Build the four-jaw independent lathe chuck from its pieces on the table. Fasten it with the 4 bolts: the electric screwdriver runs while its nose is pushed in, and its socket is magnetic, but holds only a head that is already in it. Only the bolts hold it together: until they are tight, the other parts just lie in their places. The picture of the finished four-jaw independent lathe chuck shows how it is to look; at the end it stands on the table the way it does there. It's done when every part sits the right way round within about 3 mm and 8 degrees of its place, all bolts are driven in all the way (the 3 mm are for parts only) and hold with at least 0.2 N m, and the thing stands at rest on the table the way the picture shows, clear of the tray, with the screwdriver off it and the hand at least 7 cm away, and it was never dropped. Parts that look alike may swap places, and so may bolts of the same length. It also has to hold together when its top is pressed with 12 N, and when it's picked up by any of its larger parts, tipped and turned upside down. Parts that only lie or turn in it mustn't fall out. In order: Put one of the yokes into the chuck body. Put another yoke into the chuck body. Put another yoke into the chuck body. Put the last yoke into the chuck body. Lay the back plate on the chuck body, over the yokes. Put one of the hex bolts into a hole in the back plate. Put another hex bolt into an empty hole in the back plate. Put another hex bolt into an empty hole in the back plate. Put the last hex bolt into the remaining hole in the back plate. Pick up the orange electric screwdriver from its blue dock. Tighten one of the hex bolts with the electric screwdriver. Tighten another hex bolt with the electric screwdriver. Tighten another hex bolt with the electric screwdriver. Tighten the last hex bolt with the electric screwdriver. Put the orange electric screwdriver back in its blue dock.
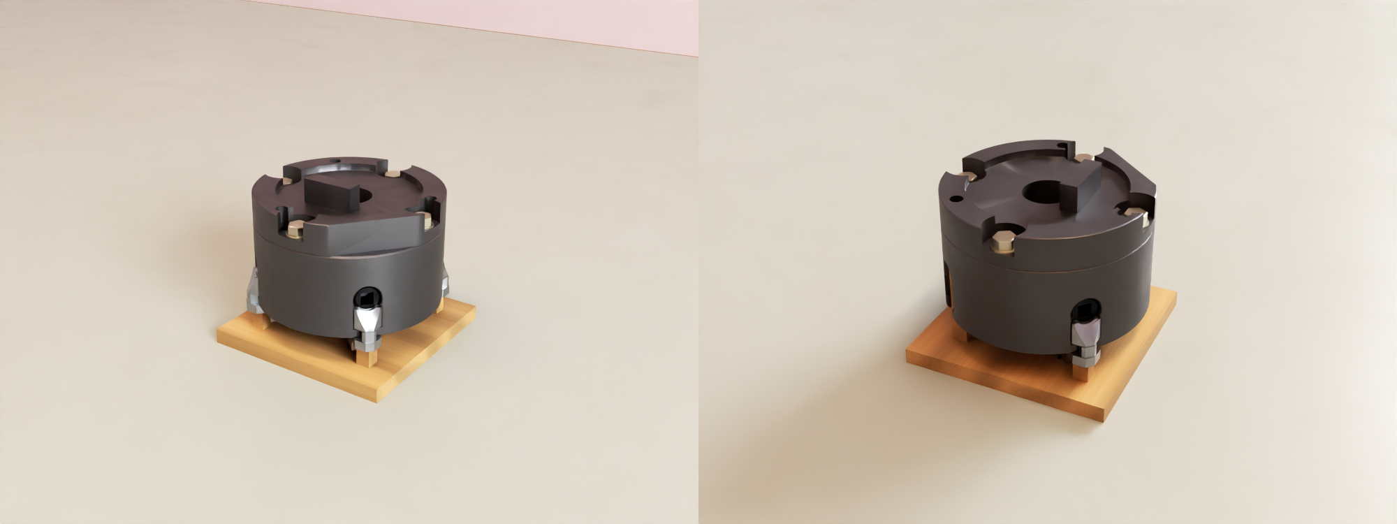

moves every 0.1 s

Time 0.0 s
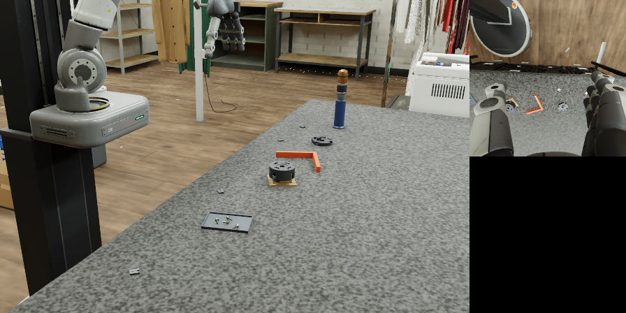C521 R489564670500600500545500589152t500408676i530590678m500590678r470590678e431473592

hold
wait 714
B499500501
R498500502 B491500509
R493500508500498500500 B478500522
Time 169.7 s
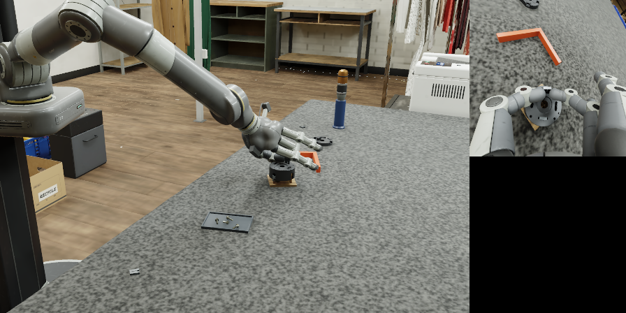C521 R537630583560569540575468442006t500484658i530595676m500513661r470595676e418525534

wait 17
Rm500490494
hold
Rt500504498
hold
hold
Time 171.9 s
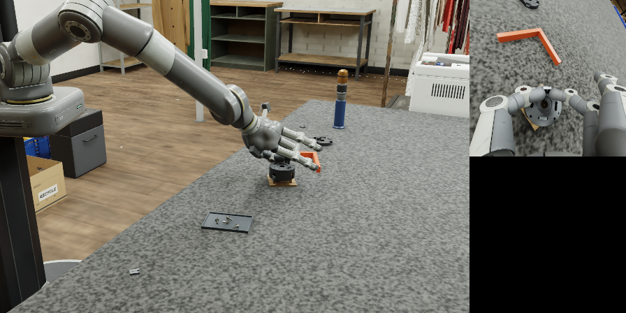C521 R537630583560569540575468442006t500484658i530595676m500513661r470595676e418525534

hold
hold
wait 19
R500501500502499499500
R499502499506498499500
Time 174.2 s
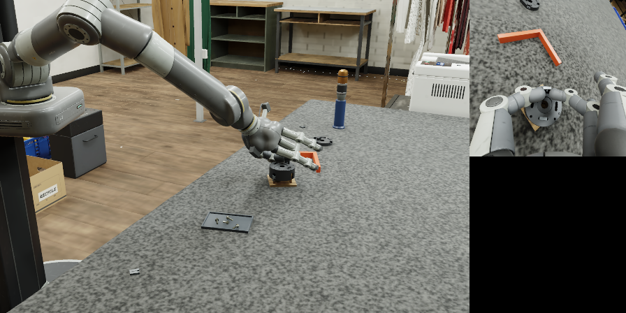C521 R537630583560567543575469442006t500483658i530595676m500513661r470595676e417526533

R499502498509498500500
R500502498511499501500
R501502498513500504500
R501503498514501507500
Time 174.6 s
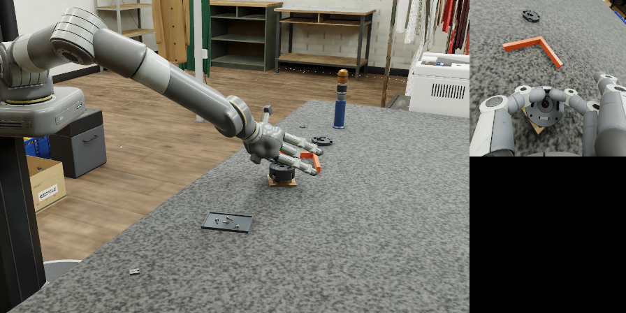C521 R537630582557562554577483438006t500483658i530595676m500513660r470595676e415536526

R501503498513502507500
R501503499510502506500
R501502499507502505500
R500502500504502503500
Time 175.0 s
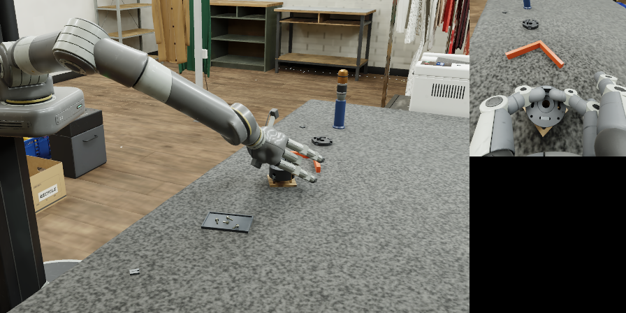C521 R537631582554558561576498435006t500483658i530595676m500512660r470595676e416542525

R500502499502501501500
hold
R500501500
hold
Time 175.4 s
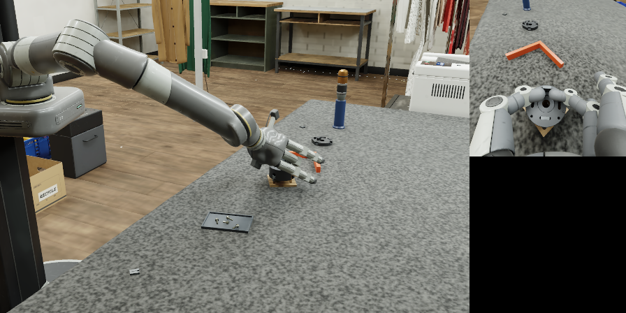C521 R537631582554558561575499434006t500483658i530595676m500512660r470595676e416542524

hold
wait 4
Rt500502499m500495498
Rt500499500m500499500
Rt500498500m500502500
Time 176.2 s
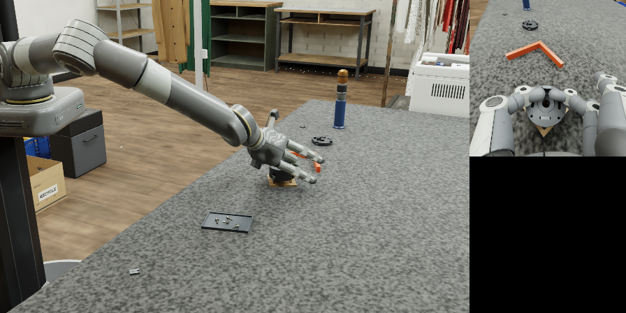C521 R537631582554558561575499434006t500483658i530595676m500512660r470595676e416542524

Rt500497500m500503500
Rt500496500m500504500
hold
Rt500496501m500502500
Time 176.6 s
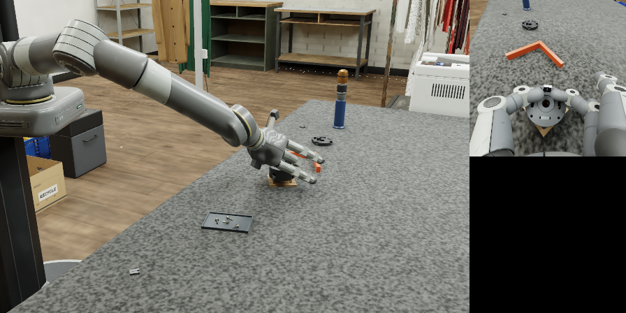C521 R537632582554558561575499434011t500481658i530595676m500515660r470595676e416542524

hold
R499498499t500497501
R496494496e495498496
R494490493t500499501i500505497m500501500r500505497
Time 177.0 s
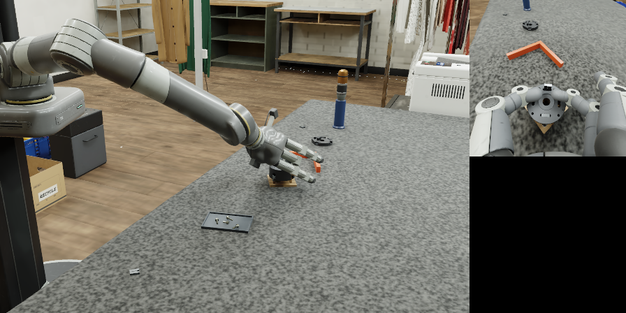C521 R536630581554558561575499434015t500478658i530595676m500516660r470595676e415542523

R492488490t500502500i500517491r500516491
R493491492i500520489r500517491
R496496496i500519488r500521487
Ri500511491r500515489
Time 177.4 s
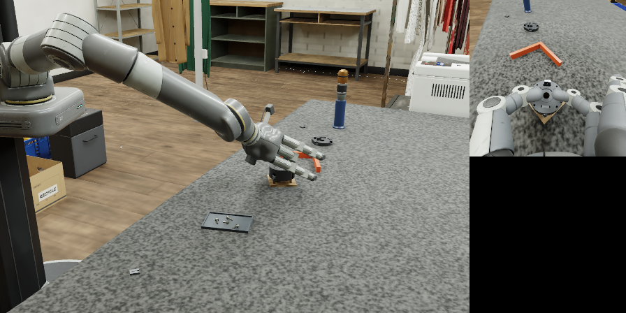C521 R534627578554558561575499434014t500480658i530617664m500517660r470616664e411539522

Ri500507494r500510492
Ri500505496r500506495
Ri500505496
Ri500505496
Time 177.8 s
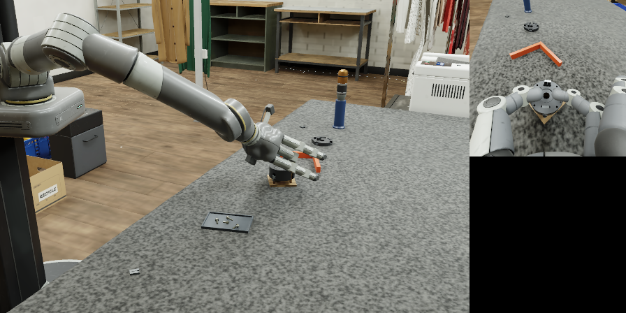C521 R534627578554558561575499434014t500480658i530622660m500517660r470625657e411539522

Ri500504497
hold
hold
hold
hold
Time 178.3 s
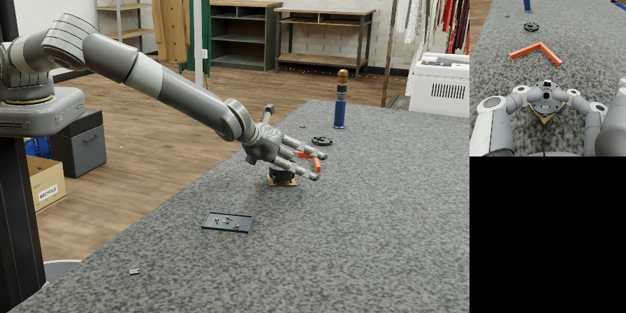C521 R534627578554558561575499434014t500480658i530625657m500517660r470625657e411539522

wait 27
R500500502
R502500507
R504499513
R505500519
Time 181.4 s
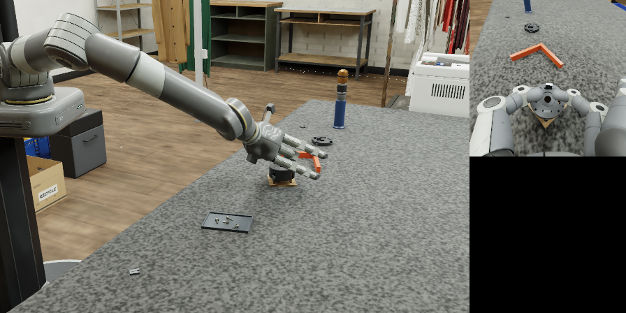C521 R534627580554558561575499434014t500480658i530625657m500517660r470625657e412539523

R505501521
R504504515
R501505508
R499504501
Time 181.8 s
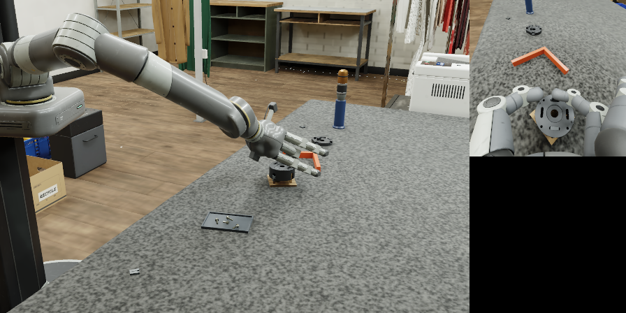C521 R536628587554558561575499434014t500480658i530625657m500517660r470625657e416539525

R497503499
R496503498
R496503498
R496503498
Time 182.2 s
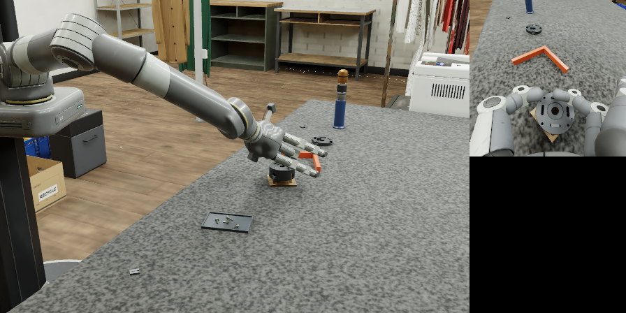C521 R535628586554558561575499434016t500480658i530625657m500519660r470625657e415539524

R496502499501500501500
Rm500498500
hold
Rm500497499
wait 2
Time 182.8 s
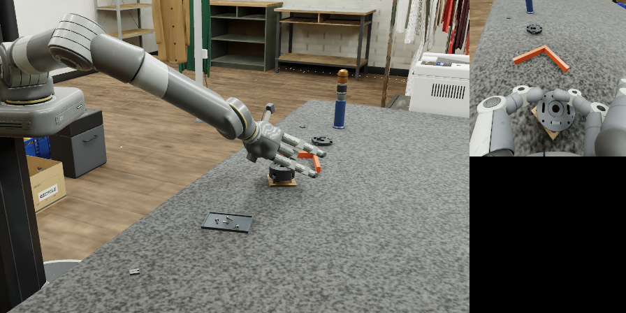C521 R535628586554558561575499434016t500480658i530625657m500519661r470625657e414539524

Rm500496499
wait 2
R499503501
R499503502
R500502503m500496499
R500503504
R501503504m500496499
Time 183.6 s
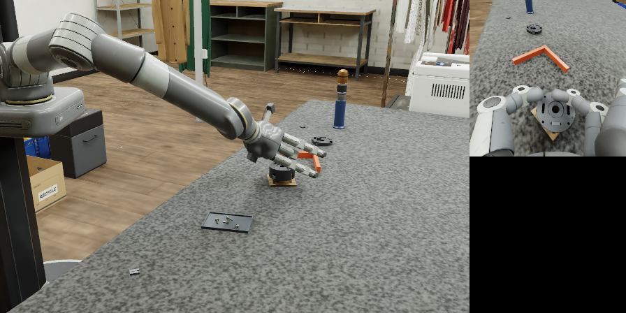C521 R535628586554558561575499434013t500480658i530625657m500516659r470625657e414539524

R502503503m500498500
R503503502
R503504501m500501502
R502504500m500502502
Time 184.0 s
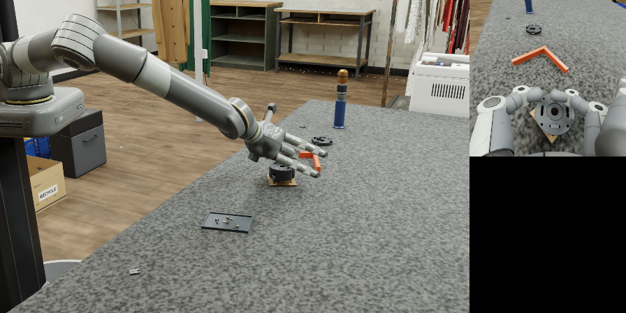C521 R536628587554558561575500434011t500480658i530625657m500514658r470625657e415540525

R500504499m500503503
R498504500m500503503
R497504500m500503503
R496504501m500503503
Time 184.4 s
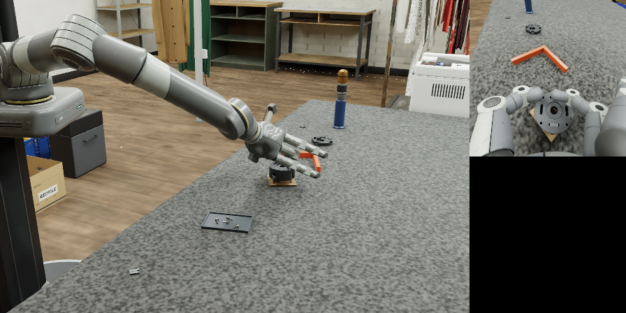C521 R536629586554558561575500434012t500480658i530625657m500516659r470625657e415540524

Rm500503503
R498504501m500503503
hold
R499505501
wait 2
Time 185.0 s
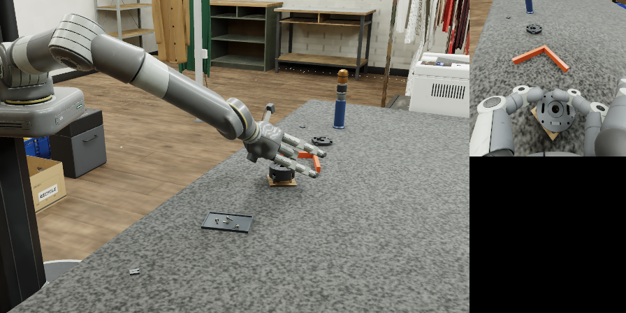C521 R535628586554558561575499434014t500480658i530625657m500518660r470625657e414539524

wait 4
R500502501
R501498501
R501496495
R499496486
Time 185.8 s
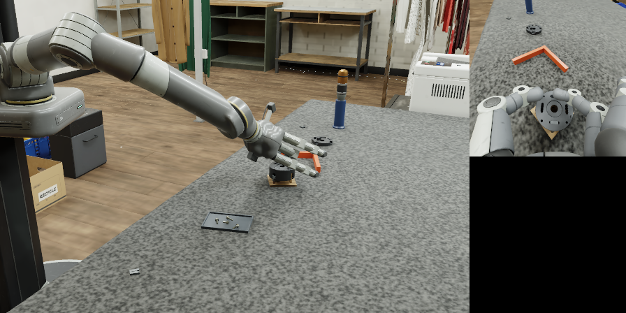C521 R535627585554558561575500434016t500480658i530625657m500519662r470625657e414539524

R497497481m500499499
R496498482
R497500487m500499498
Rm500499499
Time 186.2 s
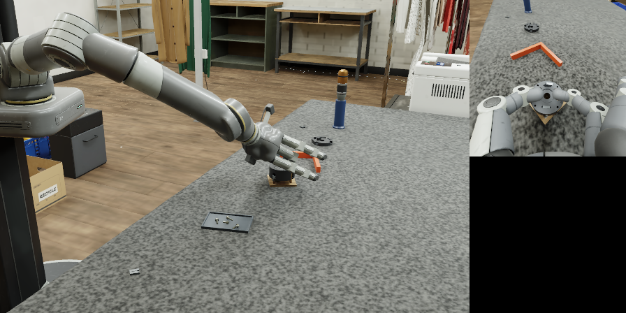C521 R534627578554558561575500434015t500480658i530625657m500518660r470625657e411539522

hold
hold
hold
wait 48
R501500502
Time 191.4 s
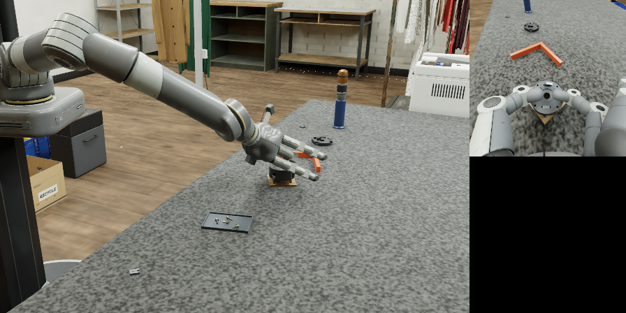C521 R534627578554558561575500434014t500480658i530625657m500518660r470625657e411539522

R502500508
R504500514
R505501518
R504502516
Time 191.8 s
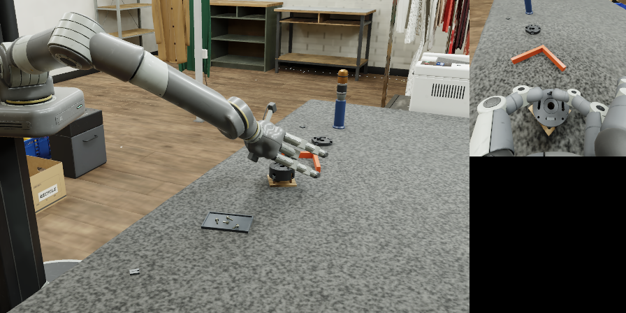C521 R536627584553558561575500434014t500480658i530625657m500518660r470625657e414539524

R502505509
R500506505
R500503503
R499502504
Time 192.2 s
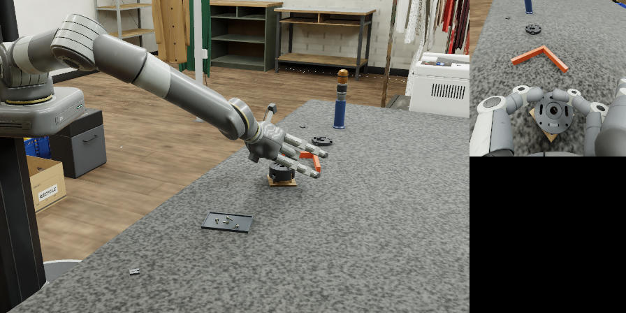C521 R536628586554558561575500434015t500480658i530625657m500518660r470625657e415540525

R498502505
R498502505
R498502505m500498500
R499503505
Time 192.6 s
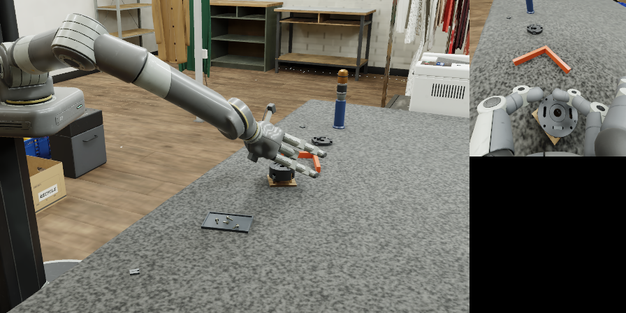C521 R535629588554558561575500434014t500480658i530625657m500518660r470625657e415539525

hold
hold
hold
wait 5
R500498498
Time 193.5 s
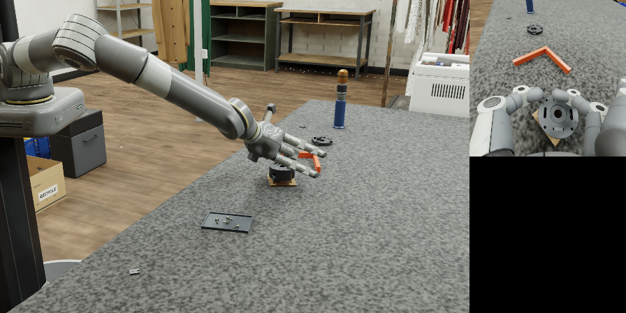C521 R536629588554558561575500434014t500480658i530625657m500517660r470625657e415540525

R500496495
R499495489
R498495482
R497497480
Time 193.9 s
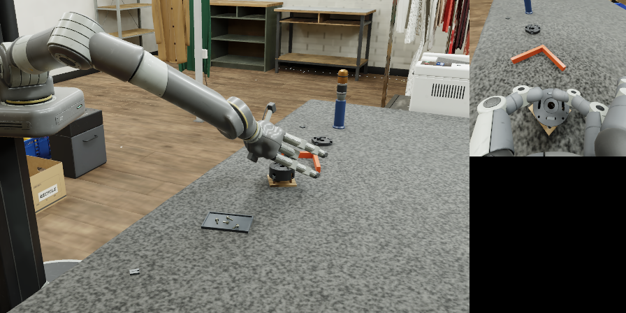C521 R535627582554558561575500434014t500480658i530625657m500517660r470625657e414539524

R496499482
R497500487
R498500494
hold
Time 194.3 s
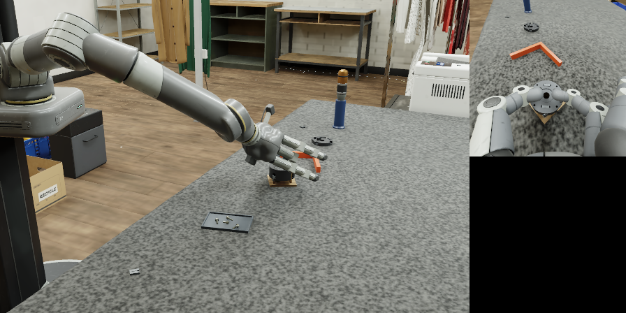C521 R534627578554558561575500434014t500480658i530625657m500517660r470625657e411539522

hold
hold
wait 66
R500500500499500501500t500499500m500502500
R501501502495500504500
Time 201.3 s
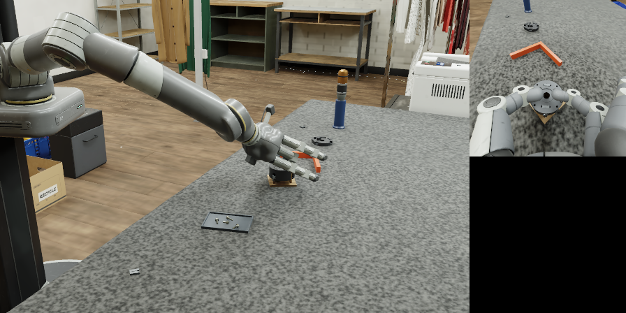C521 R534627578553559561575500434014t500480658i530625657m500517660r470625657e412538522

R503501504489500509500e518469529
R504500506483500515500e527459547
R505499508479500519500e532461560
R507498508476501520500e533474565
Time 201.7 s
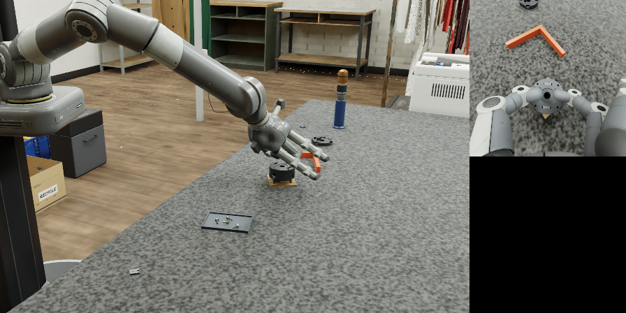C521 R535628579542576549575501434016t500479658i530625657m500519660r470625657e422524540

R507499508475501521500e534490564
R507500507475501521500e534506562
R507501506476501520500
R505502505480501516500
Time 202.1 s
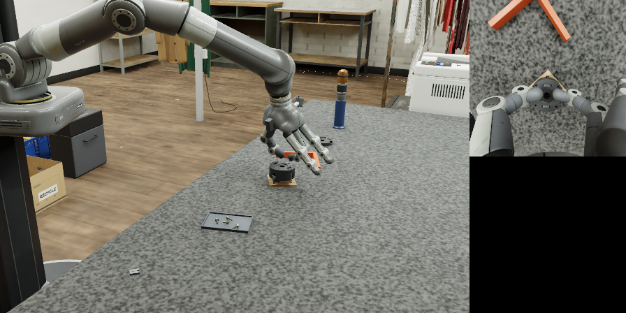C521 R537629581511598514574501433017t500479658i530625657m500519660r470625657e437526566

R504503505486500511500
R501504502491500507500
hold
hold
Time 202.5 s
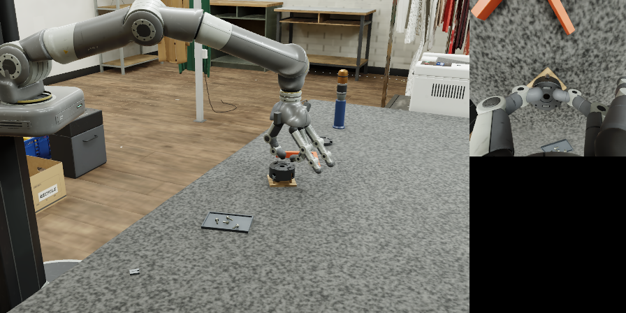C521 R538630583500600500574500432017t500479658i530625657m500519660r470625657e443533578

hold
hold
hold
hold
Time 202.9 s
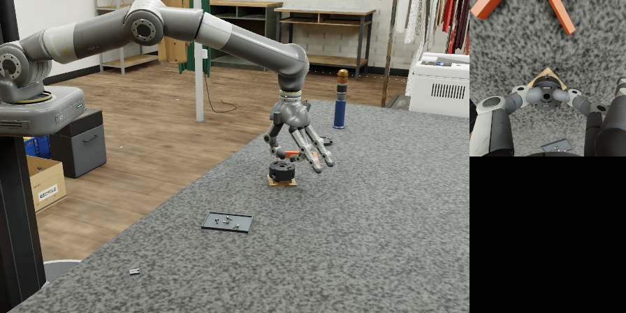C521 R538630583500600500574500432017t500479658i530625657m500519660r470625657e443533578

hold
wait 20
R500502500
R500507500
R500509500
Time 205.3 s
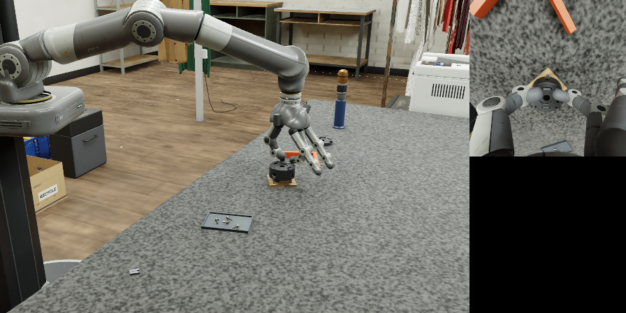C521 R538631582500600500574500433017t500479658i530625657m500519660r470625657e443534578

R500507500
R500503500
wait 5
Rt500499500
hold
Rt500501500m500499500
R500502500t500505500m500495500
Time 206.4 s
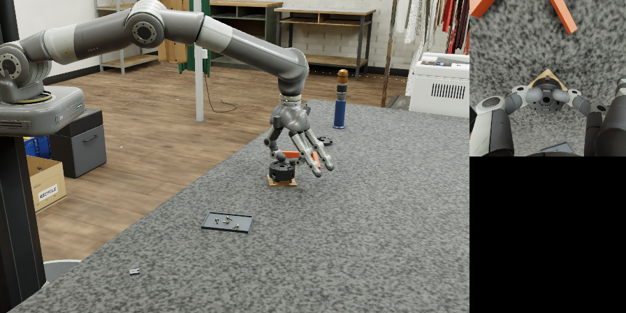C521 R538633582500600500574500432016t500479657i530625657m500519660r470625657e443535578

hold
hold
Rt500503501m500496501
Rt500498501m500496501
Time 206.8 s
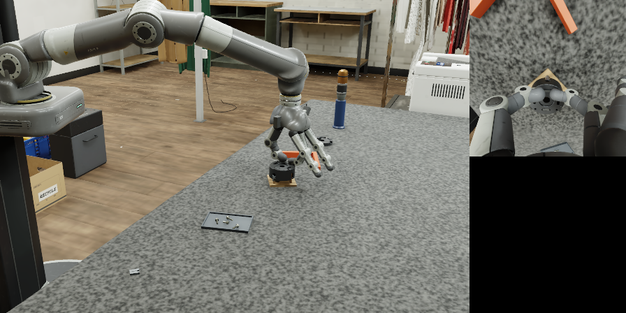C521 R538633583500600500574500432007t500483657i530625657m500514660r470625657e444535578

Rt500499500m500500501
Rt500501499i500498502m500498498r500499501
Rt500503498i500493506m500496497r500495504
Rt500504498i500493506m500494496r500491507
Ri500492506r500492506
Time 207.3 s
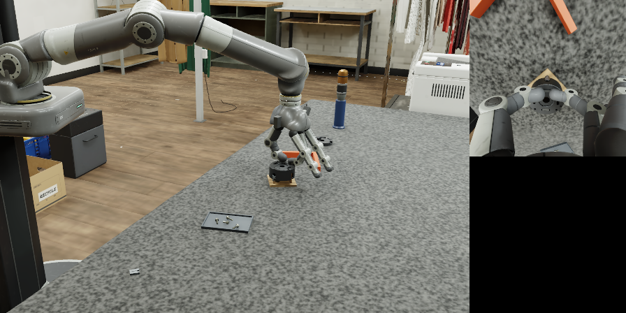C521 R538633582500600500574500432007t500483657i530621660m500513660r470621660e444535578

Rt500505498i500492506m500493497r500492506
Ri500492506r500492505
Ri500492505r500492505
Ri500492505r500492505
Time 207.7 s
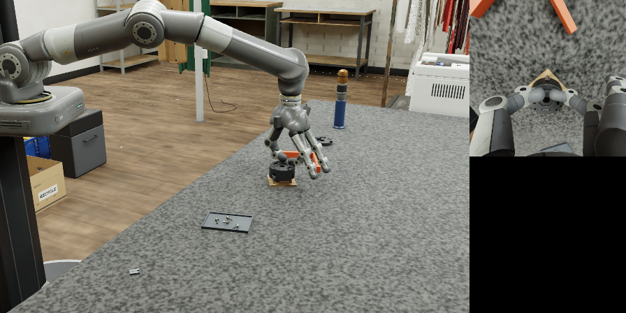C521 R538633583500600500574500432006t500483657i530610668m500513660r470609668e444535578

Rt500504498i500492505r500492505
R500501500i500492505m500494497r500492505
R500499500i500492504r500491504
R499495500t500503499i500495502m500495498r500493503
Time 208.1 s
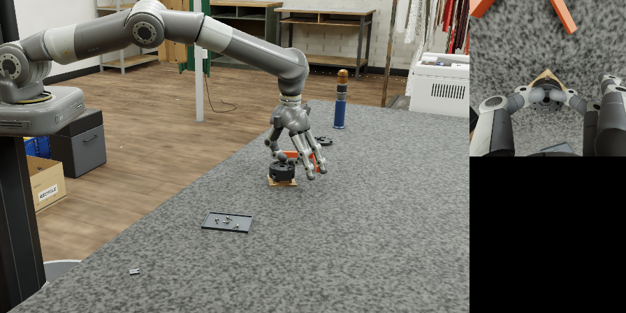C521 R538633583500600500574500432006t500483657i530600674m500513660r470600674e443535578

R499492500i500497501m500496498r500495502
R500489499r500501500
R501488499i500501500
R501491501i500501499r500503499
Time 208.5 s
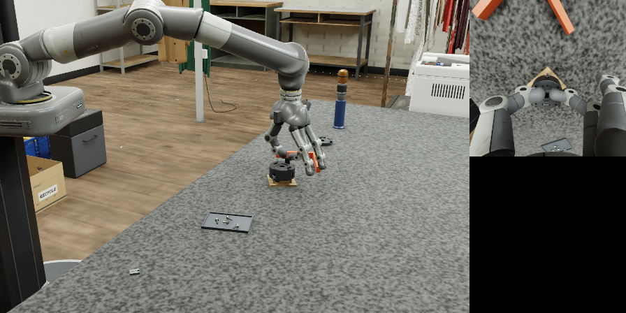C521 R538628582500600500574500432006t500483658i530598675m500513660r470598675e443533578

R502496503i500501499
R503500503i500501499
R503501503
R501502502r500501499
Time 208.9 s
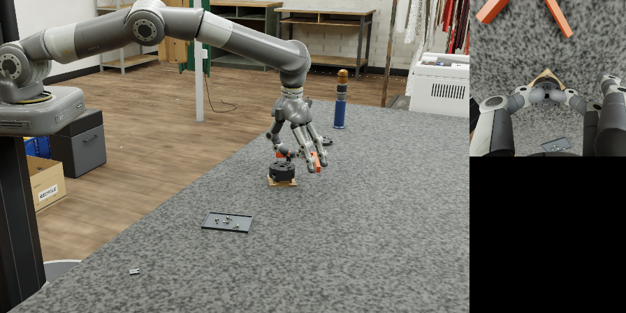C521 R539628583500600500574500433006t500483658i530599674m500513660r470599674e443534580

R500503501i500501500
R500503500
hold
hold
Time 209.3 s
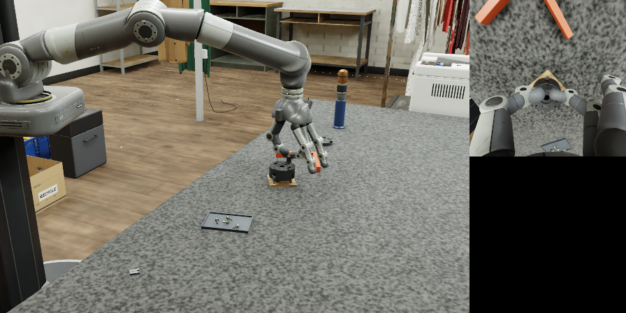C521 R539628584500600500574500432006t500483658i530600674m500513660r470600674e444534580

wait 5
Rt500502499m500497499
Rt500501500m500499500
Rt500499500m500501500
Rt500497500m500502500
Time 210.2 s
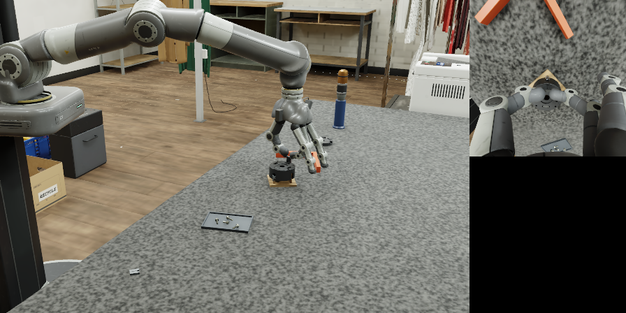C521 R539628584500600500574500432006t500483658i530600674m500513660r470600674e444534580

Rt500496500m500504500
Rt500495500i500510494m500507500r500510494
Ri500516490r500517490
Ri500516490r500519488
